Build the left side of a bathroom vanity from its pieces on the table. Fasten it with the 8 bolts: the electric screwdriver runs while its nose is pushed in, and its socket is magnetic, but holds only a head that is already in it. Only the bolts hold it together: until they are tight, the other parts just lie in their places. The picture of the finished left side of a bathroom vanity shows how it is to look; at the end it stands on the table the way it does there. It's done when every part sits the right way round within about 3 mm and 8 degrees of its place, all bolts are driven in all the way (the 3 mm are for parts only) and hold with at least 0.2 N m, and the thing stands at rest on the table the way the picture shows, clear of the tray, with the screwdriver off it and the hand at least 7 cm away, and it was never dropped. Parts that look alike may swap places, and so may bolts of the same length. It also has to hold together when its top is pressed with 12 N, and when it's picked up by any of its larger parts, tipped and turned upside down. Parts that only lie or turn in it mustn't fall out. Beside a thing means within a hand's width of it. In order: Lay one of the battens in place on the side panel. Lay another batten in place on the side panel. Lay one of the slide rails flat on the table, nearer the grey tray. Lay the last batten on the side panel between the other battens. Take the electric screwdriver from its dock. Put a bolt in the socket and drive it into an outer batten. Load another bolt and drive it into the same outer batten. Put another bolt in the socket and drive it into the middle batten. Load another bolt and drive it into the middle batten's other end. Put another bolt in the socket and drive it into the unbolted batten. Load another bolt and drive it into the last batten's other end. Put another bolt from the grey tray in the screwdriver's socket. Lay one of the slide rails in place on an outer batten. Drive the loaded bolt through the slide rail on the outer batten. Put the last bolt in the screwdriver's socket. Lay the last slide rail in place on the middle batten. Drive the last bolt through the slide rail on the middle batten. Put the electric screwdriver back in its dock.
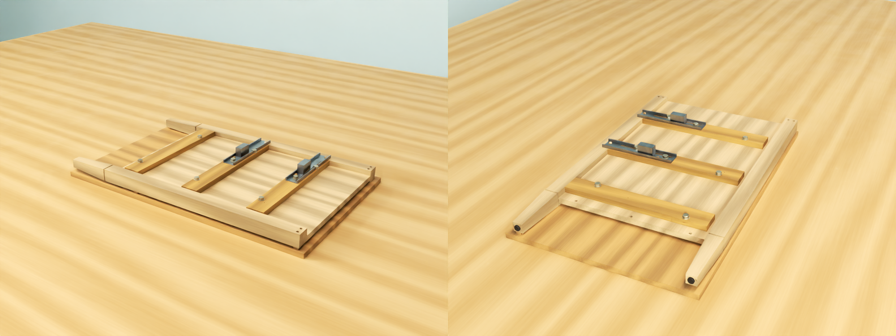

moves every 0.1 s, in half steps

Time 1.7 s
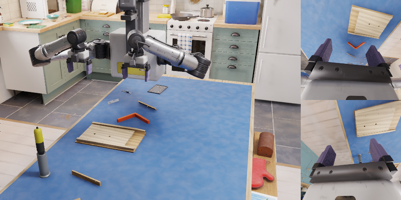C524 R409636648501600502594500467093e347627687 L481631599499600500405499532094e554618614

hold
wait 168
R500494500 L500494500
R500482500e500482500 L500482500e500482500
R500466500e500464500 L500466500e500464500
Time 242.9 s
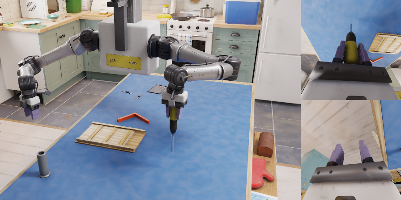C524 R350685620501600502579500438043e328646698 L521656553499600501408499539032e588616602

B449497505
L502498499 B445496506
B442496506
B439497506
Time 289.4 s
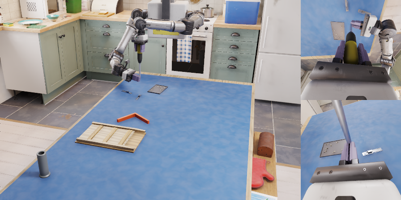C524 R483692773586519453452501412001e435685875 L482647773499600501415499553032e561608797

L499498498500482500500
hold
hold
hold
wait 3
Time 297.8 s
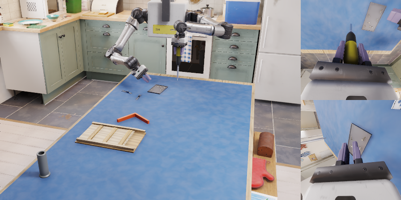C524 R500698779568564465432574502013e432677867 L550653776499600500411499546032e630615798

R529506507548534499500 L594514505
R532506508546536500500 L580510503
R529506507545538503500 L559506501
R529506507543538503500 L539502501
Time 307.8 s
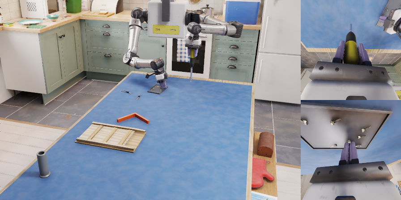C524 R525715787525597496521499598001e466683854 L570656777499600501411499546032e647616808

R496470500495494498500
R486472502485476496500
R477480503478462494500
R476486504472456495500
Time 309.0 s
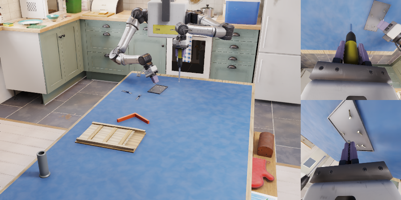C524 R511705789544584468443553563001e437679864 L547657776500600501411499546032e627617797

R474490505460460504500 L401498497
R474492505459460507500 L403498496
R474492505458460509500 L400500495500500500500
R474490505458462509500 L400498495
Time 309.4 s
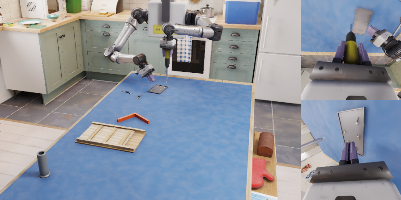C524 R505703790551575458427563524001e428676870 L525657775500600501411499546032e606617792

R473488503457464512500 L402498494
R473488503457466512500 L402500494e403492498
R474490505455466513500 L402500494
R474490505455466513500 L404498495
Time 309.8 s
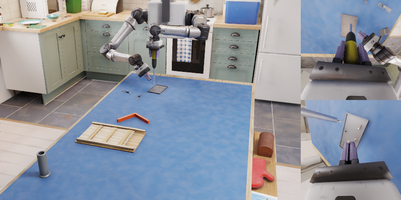C524 R500700791557565449420557483001e419672875 L503657774500600502411499546032e584616792

R474490505454468515500 L411498497
R472490506452470516500 L424498496
R473490507452472516500 L442498497
R475490507453474518500e465466515 L460498498
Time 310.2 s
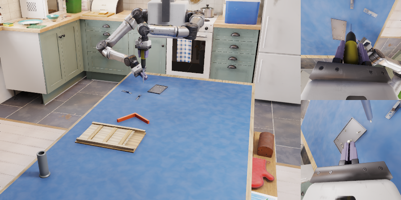C524 R494698792562554443421538451001e411667880 L488657774500600501411499546032e567615795

R476490504456476519500 L478498499
R477490503461480517500
R482494503470486511500 L499498498
R488496503479490507500
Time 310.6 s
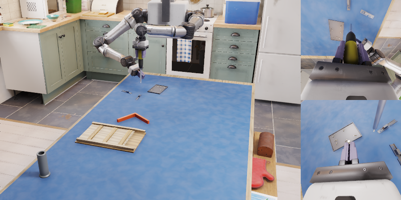C524 R489696794565543438429508430001e406660882 L484657774500600501411499546032e563615796

R491496499487494506500
hold
hold
hold
hold
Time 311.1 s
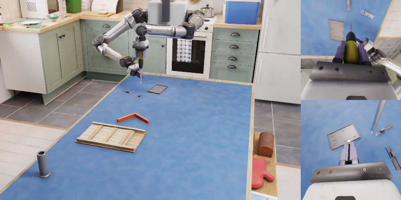C524 R488696794566541437431502428001e405659882 L484657774500600501411499546032e563615796

hold
hold
B504500500
B510499499
B517498499
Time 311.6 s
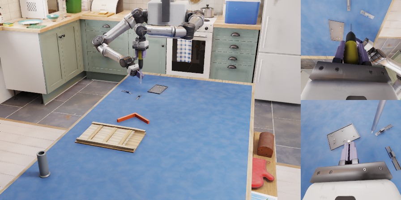C524 R488696793566541437430502428001e404659880 L483658773500600501411499546032e563615794

B523498498
B530498498
B536498497
B541497497
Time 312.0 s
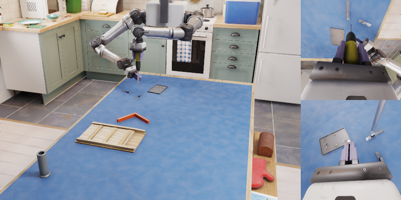C524 R484696783566541437430502429001e400659869 L479658763500600501411499546032e558615782

B546496497
B551496496
B556496496
B560496496
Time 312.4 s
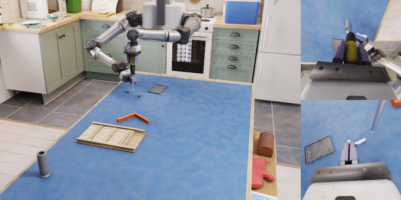C524 R475696760565541436429502430001e393659850 L470657740500600501412499548032e550615761

B563496495
B566496495
B569496495
B570497495
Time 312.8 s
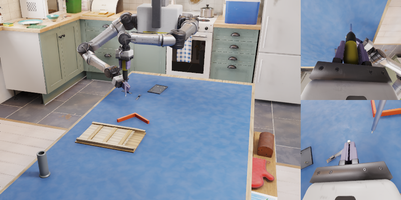C524 R464696734564541435428502431001e384659824 L459657714500600501413499549032e539615733

B571497494
B572496494
B573497495
B572498495
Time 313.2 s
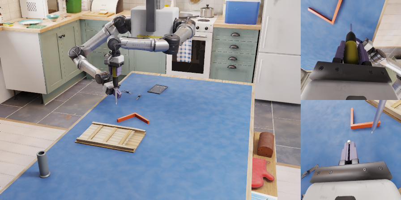C524 R452696704563541434427502432001e374659796 L447657684500600501414499550032e528615702

B570498495
B568498495
B565498495
B563499495
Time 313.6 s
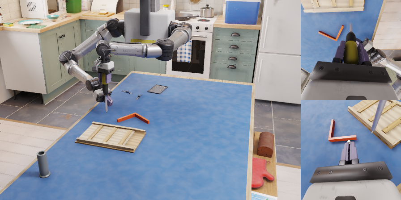C524 R441696677562541433426502433001e364659770 L436657657500600501414499552032e517615674

B560499495
B555499496
B550500496
B545500497
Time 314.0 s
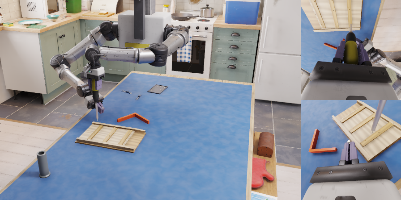C524 R432695654561541432425502434001e356659748 L426657634500600501415499553032e508615650

B540500497
B535500497
B529500498
B522500499
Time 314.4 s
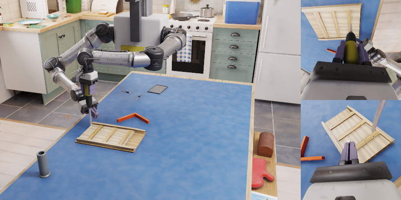C524 R427695639560541432424502434001e351659734 L421657619500600501416499554032e502615635

B516500499
B509500499
hold
hold
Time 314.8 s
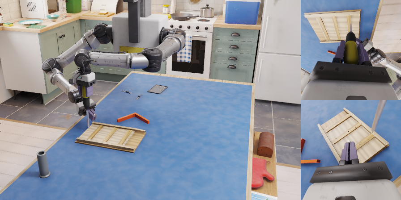C524 R425695635560541431424502435001e350659730 L419657615500600501416499554032e500615630

hold
hold
hold
hold
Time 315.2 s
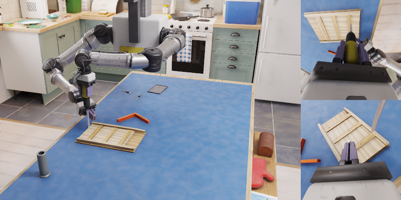C524 R425696635560541431424502435001e350659730 L419657616500600501416499554032e501615631

hold
hold
hold
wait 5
L502510499
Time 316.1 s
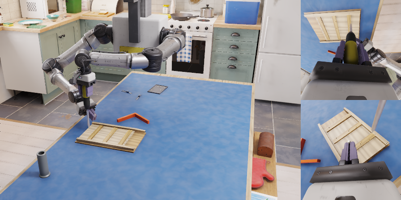C524 R425696635560541431424502435001e350659730 L419657616500600501416499554032e500615631

L505522496
L505528496
L502526499
L500516500
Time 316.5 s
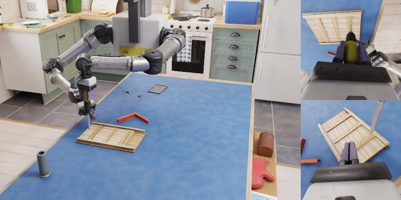C524 R425696635560541431424502435001e350659730 L420662615500600501416499554032e501618630

L500504500
hold
hold
hold
hold
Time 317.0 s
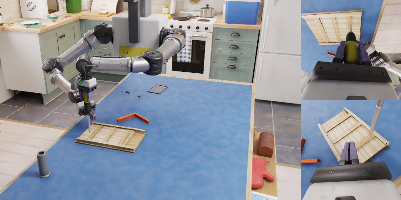C524 R425696635560541431424502435001e350659730 L420664615500600501416499554032e501619630

hold
hold
hold
hold
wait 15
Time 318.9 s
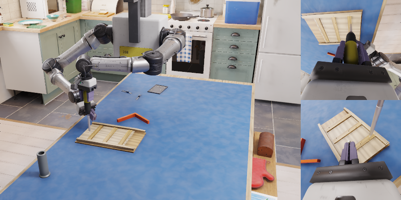C524 R425696635560541431424502435001e350659730 L420664615500600501416499554032e501619631

L499502498
L501510497
L501516497
L501516497
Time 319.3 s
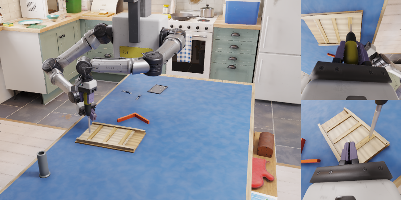C524 R425696635560541431424502435001e350659730 L420667615500600501416499554032e501620631

L499512498
L500508500
L500506500
L500504500
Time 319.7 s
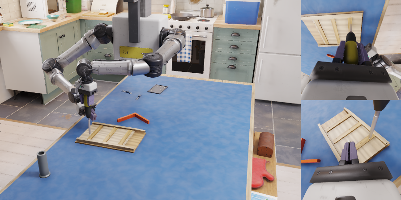C524 R425696635560541431424502435001e350659730 L420669615500600501416499554032e501621631

L500502500
L500504500
L500506500
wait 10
L501502502
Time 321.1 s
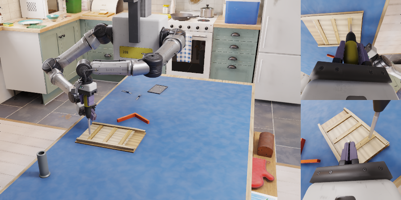C524 R425696635560541431424502435001e350659730 L420669614500600501416499554032e501622631

L501498502
L501498502
hold
hold
L498498501
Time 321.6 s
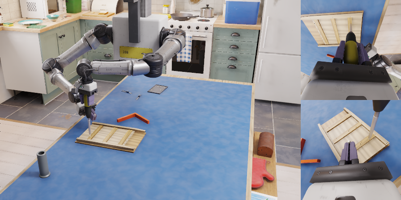C524 R425696635560541431424502435001e350659730 L420669615500600501416499554032e502622631

hold
L500498500
L499500498
L501502497
hold
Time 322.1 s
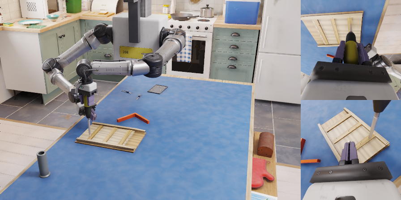C524 R425696635560541431424502435001e350659730 L420669615500600501416499554032e501622631

hold
hold
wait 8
L500502500
L498506501
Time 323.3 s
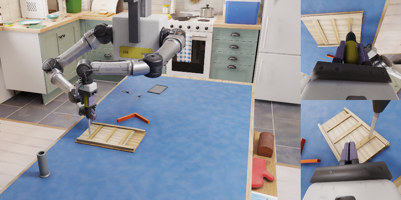C524 R425696635560541431424502435001e350659730 L420670615500600501416499554032e502622631

L500508500
L500506500
L500506500
L500510500
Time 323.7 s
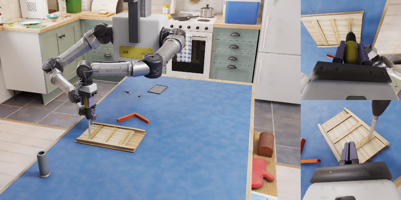C524 R425695635560541431424502435001e350659730 L420671615500600501416499554032e501623631

L500510500
hold
hold
L500508500
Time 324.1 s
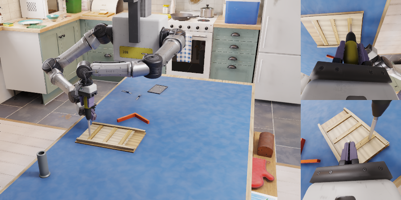C524 R425696635560541431424502435001e350659730 L420671615500600501416499554032e501623631

hold
hold
hold
hold
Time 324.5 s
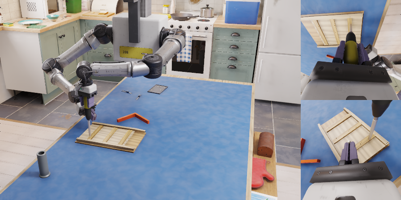C524 R425696635560541431424502435001e350659730 L420671615500600501416499554032e501623631

L503508501
hold
L500508500
L500508500
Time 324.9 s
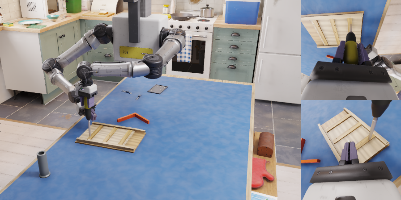C524 R425696635560541431424502435001e350659730 L420672615500600501416499554032e501623631

hold
hold
L500508500
hold
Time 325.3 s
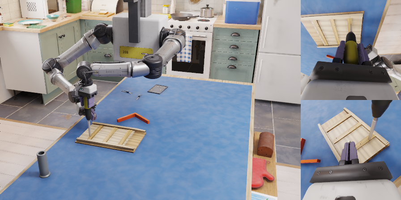C524 R425696635560541431424502435001e350659730 L420672615500600502416499554032e501623631

hold
hold
hold
L500508500
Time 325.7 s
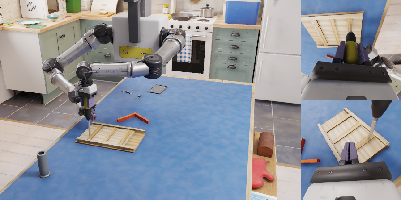C524 R425696635560541431424502435001e350659730 L420672615500600501416499554032e501623631

hold
hold
L503508501
hold
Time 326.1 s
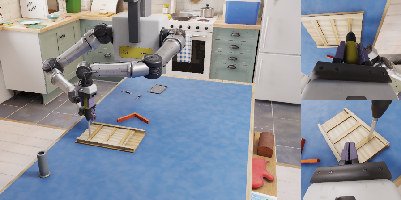C524 R425696635560541431424502435001e350659730 L420672615500600501416499554032e501623631

hold
L500508500
hold
hold
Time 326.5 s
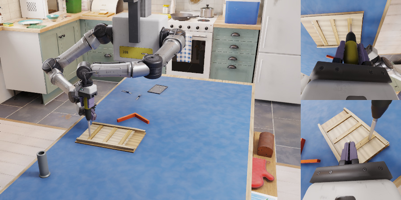C524 R425696635560541431424502435001e350659730 L420672615500600501416499554032e501624631

hold
L500508500
hold
hold
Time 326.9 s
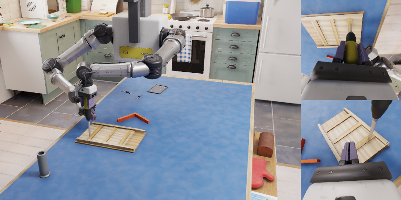C524 R425696635560541431424502435001e350659730 L420672615500600501416499554032e501624631

hold
L502508499
hold
L501508502
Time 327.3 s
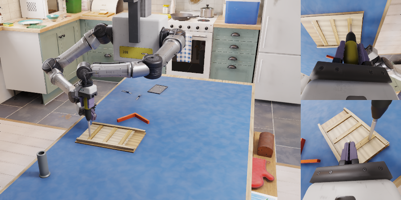C524 R425696635560541431424502435001e350659730 L420672615500600502416499554032e501624631

L501508502
hold
hold
L500508500
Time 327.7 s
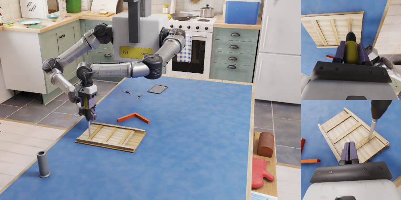C524 R425696635560541431424502435001e350659730 L420672615500600501415499553032e501624631

hold
hold
hold
hold
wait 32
